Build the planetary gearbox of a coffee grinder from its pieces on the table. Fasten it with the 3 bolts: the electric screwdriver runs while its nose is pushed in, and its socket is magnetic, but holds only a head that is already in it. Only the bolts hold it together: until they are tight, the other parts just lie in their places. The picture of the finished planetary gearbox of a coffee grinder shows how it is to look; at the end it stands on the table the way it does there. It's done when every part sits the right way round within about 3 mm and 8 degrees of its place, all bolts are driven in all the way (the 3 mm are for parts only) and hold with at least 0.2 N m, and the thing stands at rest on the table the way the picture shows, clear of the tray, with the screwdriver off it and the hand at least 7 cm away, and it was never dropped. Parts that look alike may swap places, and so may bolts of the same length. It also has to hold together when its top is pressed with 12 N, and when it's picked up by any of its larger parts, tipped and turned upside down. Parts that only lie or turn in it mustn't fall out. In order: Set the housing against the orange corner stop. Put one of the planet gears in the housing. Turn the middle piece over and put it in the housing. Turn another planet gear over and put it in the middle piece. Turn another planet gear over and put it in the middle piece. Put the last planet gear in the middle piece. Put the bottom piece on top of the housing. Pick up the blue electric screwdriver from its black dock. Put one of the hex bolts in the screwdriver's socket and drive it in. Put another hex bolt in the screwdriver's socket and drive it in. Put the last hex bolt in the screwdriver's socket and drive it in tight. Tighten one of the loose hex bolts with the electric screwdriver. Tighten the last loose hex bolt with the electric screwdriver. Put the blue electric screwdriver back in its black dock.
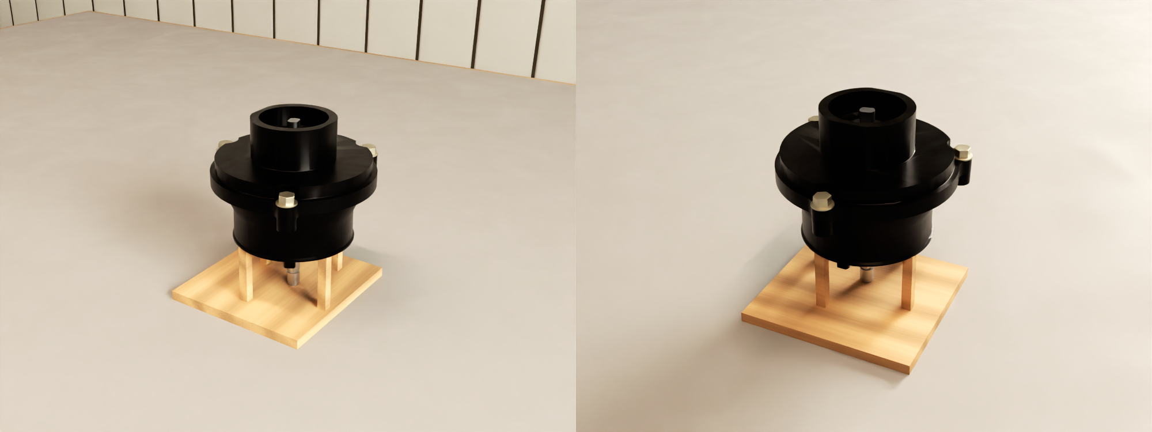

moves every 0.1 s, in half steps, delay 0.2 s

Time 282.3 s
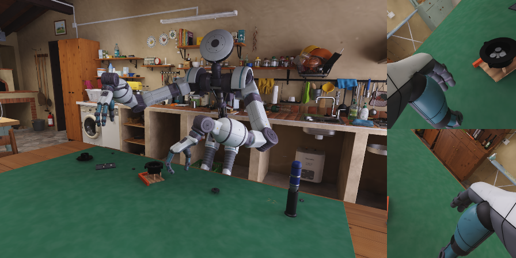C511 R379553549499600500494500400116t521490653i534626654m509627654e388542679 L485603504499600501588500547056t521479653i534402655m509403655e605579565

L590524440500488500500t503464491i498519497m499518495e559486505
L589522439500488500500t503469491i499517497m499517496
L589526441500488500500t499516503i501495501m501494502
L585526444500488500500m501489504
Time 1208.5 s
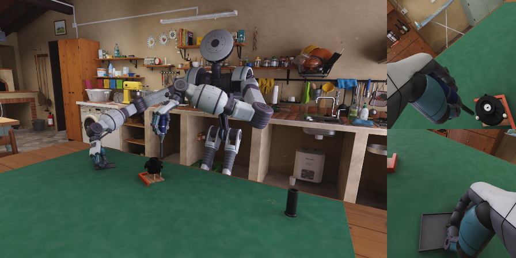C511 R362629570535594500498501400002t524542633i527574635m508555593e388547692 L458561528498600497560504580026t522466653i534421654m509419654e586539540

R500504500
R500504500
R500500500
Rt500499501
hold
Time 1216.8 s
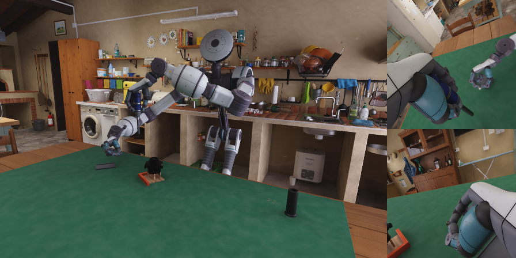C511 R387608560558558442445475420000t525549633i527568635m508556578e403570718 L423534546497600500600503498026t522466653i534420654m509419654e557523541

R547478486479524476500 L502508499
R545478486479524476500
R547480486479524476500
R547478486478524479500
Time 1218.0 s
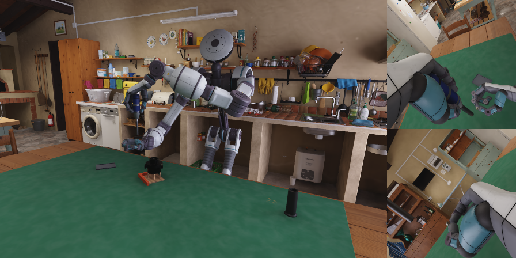C511 R414591548529497404405490471000t525549633i528568635m508556578e434598720 L422537546496600501600504495026t522466653i534420654m509419654e555525542

R535482486485518484500
R527490492489512489500
R516494495492508493500
hold
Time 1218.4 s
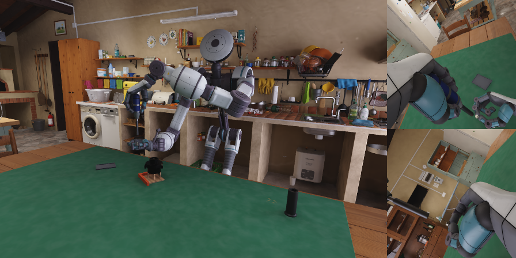C511 R422586545513483402401501486000t525549633i528568635m508556578e453610712 L422537546496600501600504495026t522466653i534420654m509419654e555525542

R502498499
hold
hold
hold
hold
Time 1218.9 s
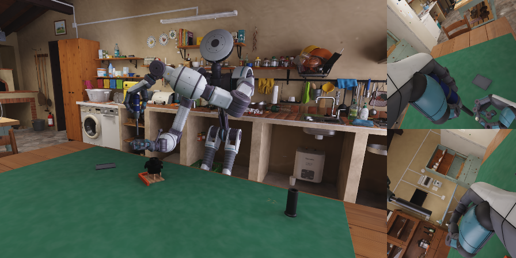C511 R423586544511480403401502489000t525549633i528568635m508556578e459612710 L422537546496600501600504495026t522466653i534420654m509419654e555525542

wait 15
Lm499514495
hold
hold
hold
hold
hold
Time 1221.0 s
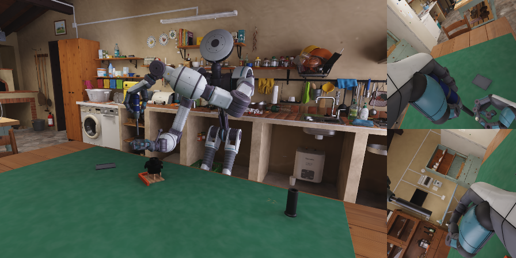C511 R423586544511480403401502489000t525549633i528568635m508556578e459612710 L422537546496600501600504495026t522466653i534420654m509418654e555525542

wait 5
L501500502
L503506500
L503508500t501472491
L503508500
L503508500
L503510500t502472491m500515494
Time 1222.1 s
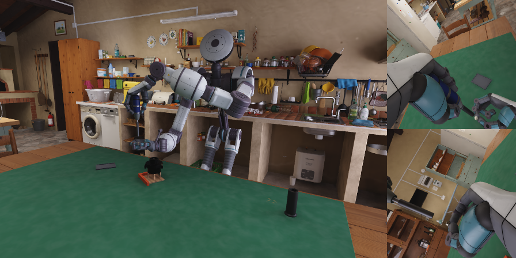C511 R423586544511480403401502489000t525549633i528568635m508556578e459612710 L422538546496600501600504495026t521466653i534420654m509418654e556526542

L503508500e506500498
L502508499
L502508499
L503510500
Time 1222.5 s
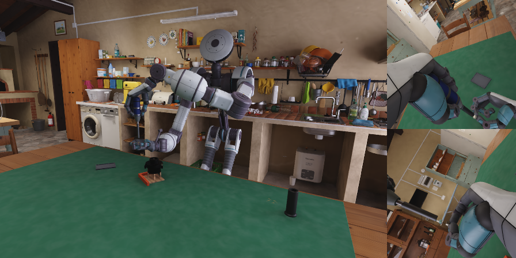C511 R423586544511480403401502489000t525549633i528568635m508556578e459612710 L423541546496600501600504495026t521466653i534420654m509418654e557527542

L503508500
L503508500
L503510500t503472491
L503510500
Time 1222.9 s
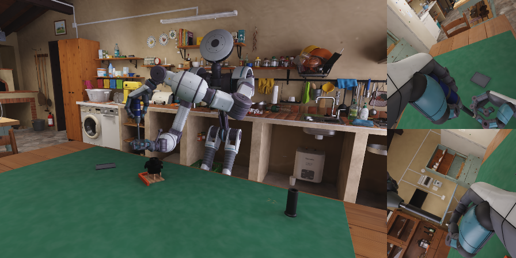C511 R423586544511480403401502489000t525549633i528568635m508556578e459612710 L423543546496600501600504495026t521466653i534420654m509418654e558528542

R500498500 L503508500
L500504500
L499504498
hold
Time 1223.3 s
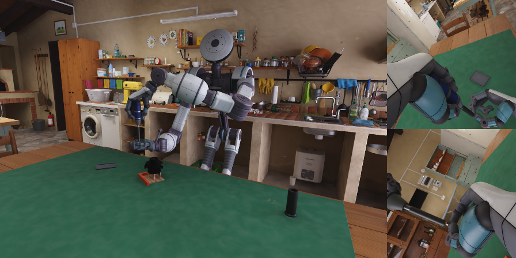C511 R423585544511480403401502489000t525549633i528568635m508556578e459612710 L424546546496600501600504495026t521466653i534420654m509418654e558529542

R500498500 L500498500
L501496502
Rt501504499
hold
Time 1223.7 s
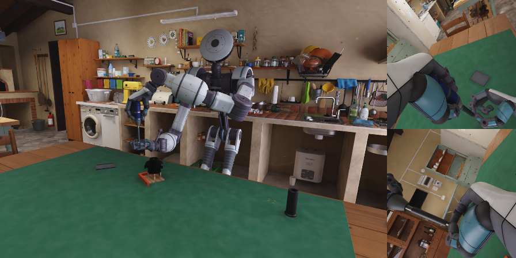C511 R423585544511480403401502489000t524549633i528568635m508556578e459612710 L423546546496600501600504495026t521466653i534420654m509418654e558530542

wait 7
L500498500500498500500
L500500500500484500500
L501500502500470500500
L501500504500464500500
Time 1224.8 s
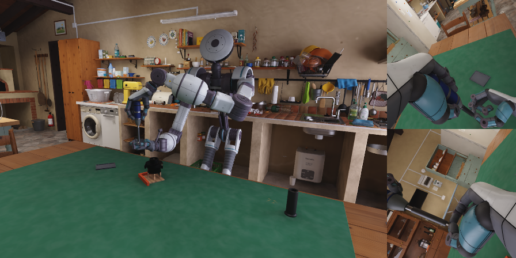C511 R423585544511480403401502489000t524550633i527568635m508556578e459612710 L424546546496600501600504496026t521466653i534420654m509418654e558530542

L500500503500462500500
L496500505497462500500t503472491i497512496
L497502502497462500500
L499500498500464500500
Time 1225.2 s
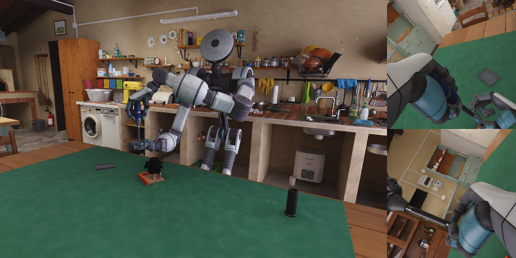C511 R423585544511480403401502489000t525550633i527568635m508556578e459612710 L424546546496600500598504521026t521466653i534420654m509418654e559530542

L503500498500464500500
L501500502499462498500e484494502
L501500504499462498500
L496500505499462498500
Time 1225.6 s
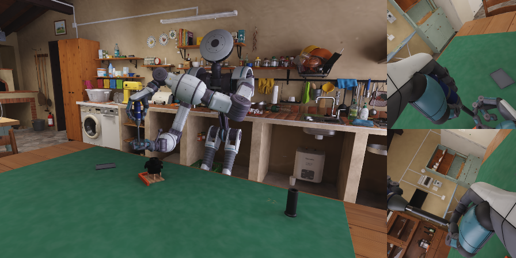C511 R423585544511480403401502489000t525550633i527568635m508556578e459612710 L423546546496600499589504546026t521466653i533420654m509418654e557530543

L495502504499464498500
L496502501499464498500
L499502498499462498500
L502500499499462498500e472492509
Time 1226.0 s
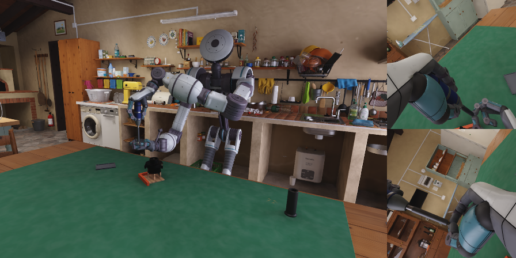C511 R423585544511480403401502489000t525550633i527568635m508556578e459612710 L423546546497600498572504569026t521466653i533420654m509418654e552530544

L502500503499466498500
L500500503499478498500
L500502503
hold
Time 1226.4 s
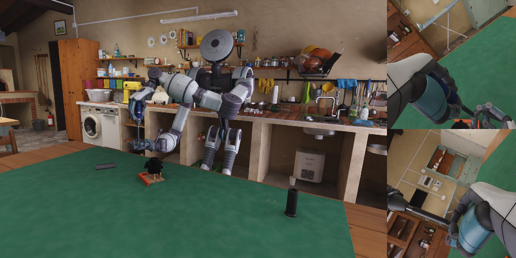C511 R423585544511480403401502489000t525550633i527568635m508556578e459612710 L423546546498600497551504586026t521466653i533420654m509418654e546529546

hold
Li499511497
hold
hold
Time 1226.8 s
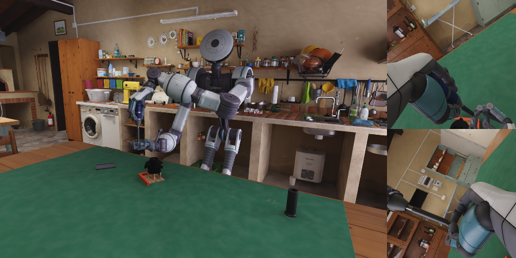C511 R423585544511480403401502489000t525550633i527568635m508556578e459612710 L423546546498600497548504588026t521466653i533420654m509418654e544529547

hold
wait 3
L500500500500504500500
L503500500500518500500
L503500500500532500500
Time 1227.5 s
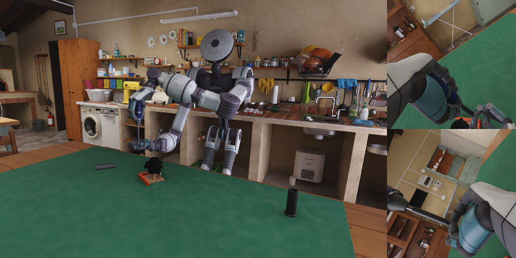C511 R423585544511480403401502489000t525550633i527568635m508556578e459612710 L423546546498600497548504588026t521466653i534420654m509418654e544529547

L502500503500538500500
L501498502501538502500e531500488
L498500501501538502500
L500500497501538502500
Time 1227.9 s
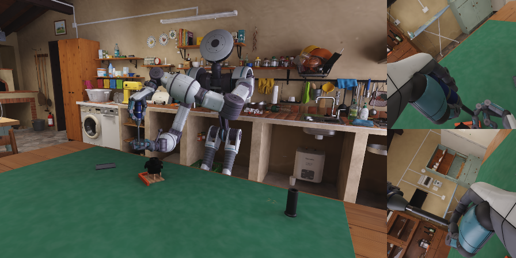C511 R423585544511480403401502489000t525550633i527568635m508556578e459612710 L423546546498600497567504574026t522466653i534420654m509418654e549529545

L501500494503538500500
L504498495503538500500
L504498502500538500500
L502500506500538500500e521498494
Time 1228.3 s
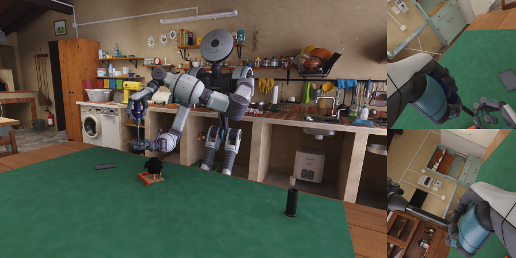C511 R423585544511480403401502489000t525550633i527568635m508556578e459612710 L423546546497600498583504556026t522466653i534420654m509418654e555529543

L501500504501538502500
L498500501501536502500
L496500498502536499500
L499500496502538499500
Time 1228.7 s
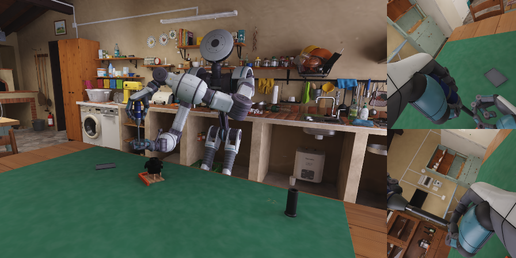C511 R423585544511480403401502489000t525550633i527568635m508556578e459612710 L423546546496600498596504528026t522466653i534420654m509418654e558529542

L503498498501538502500
L504500499501532502500
L503498500501518502500
hold
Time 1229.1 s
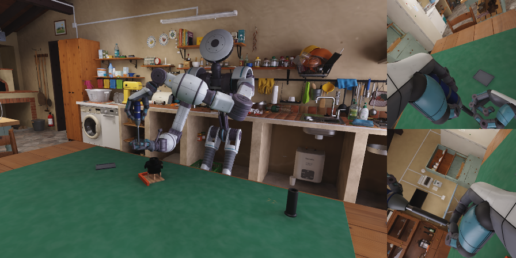C511 R423585544511480403401502489000t525550633i527568635m508556578e459612710 L423546546496600500600504501026t522466653i534420654m509418654e559529542

hold
Rt500504498
hold
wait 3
Lt502472491
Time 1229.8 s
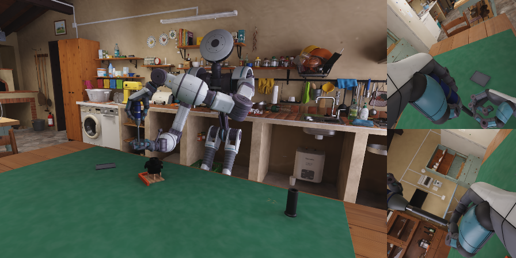C511 R423585544511480403401502489000t525550633i527568635m508556578e459612710 L423546546496600500600504496026t522466653i534420654m509418654e559530542

hold
hold
hold
L501498502
L503496500
hold
L500496500
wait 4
